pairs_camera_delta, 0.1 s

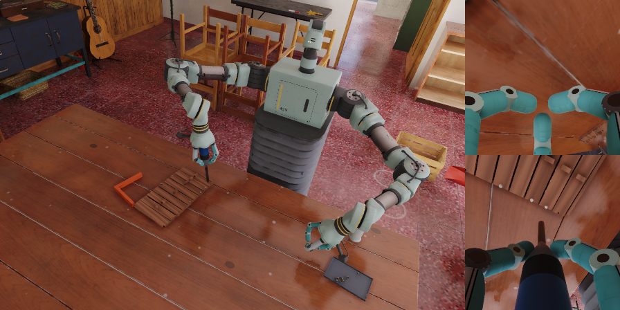R -110 21 1239, 5 78 63, 64 -50 58, 21, tips 0 -18 146, 16 8 146, -17 8 146. L 274 321 1119, -56 54 63, -58 30 -76, 14, tips 0 15 132, 13 -8 133, -12 -7 132. Base. Camera 997, 8 -77 -64

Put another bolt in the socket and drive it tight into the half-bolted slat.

R: position x=-48 y=-24 z=+30 rotation rx=+0.9 ry=-10.0 rz=-4.4 grip=-15 thumb thumb_x=-2 thumb_y=+18 thumb_z=-10 index index_x=-27 index_y=-13 index_z=-19 middle middle_x=+30 middle_y=-14 middle_z=-21 | L: position x=+37 y=+24 z=-19 rotation rx=+13.2 ry=-13.3 rz=-27.8 thumb thumb_x=+0 thumb_y=+0 thumb_z=+0 index index_x=+0 index_y=+0 index_z=+0 middle middle_x=+0 middle_y=+0 middle_z=+0 | base forward=+0 left=+0 turn_left=+0.0
